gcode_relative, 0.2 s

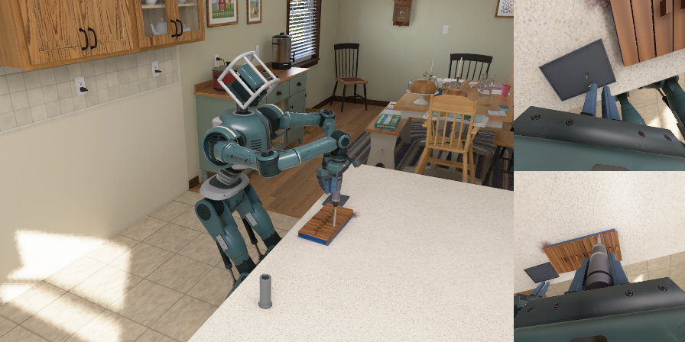R 530 -109 238, 0 1 -100, -6 -100 -1, 32. L 391 194 67, 5 -1 -100, -56 -83 -2, 10. Base. Camera 1035 -1652 985, -45 80 -39, 87 49 0

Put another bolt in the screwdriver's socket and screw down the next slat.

T1 G91 G1 X0.0 Y0.0 Z0.0 A0.0 B0.0 C0.0 S0.1
T2 G91 G1 X-4.0 Y16.5 Z-12.7 A-0.1 B1.6 C-1.6 S10.0
